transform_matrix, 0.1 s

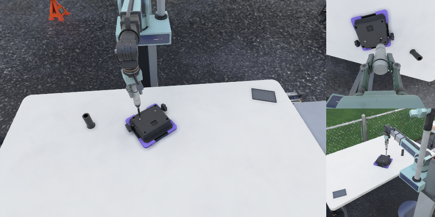R 654 -4 295, 0 1 -100, 37 -93 -1, 34. Base. Camera 1258 71 949, -61 5 -79, 9 100 0
matrix: 0.928 0.373 -0.002 0.654 0.373 -0.928 0.011 -0.004 0.002 -0.011 -1.000 0.295; gripper: 0.034
base: 0.000 0.000 0.000

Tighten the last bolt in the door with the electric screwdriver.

matrix: 0.928 0.373 -0.001 0.654 0.373 -0.928 0.009 -0.005 0.003 -0.009 -1.000 0.296; gripper: 0.024
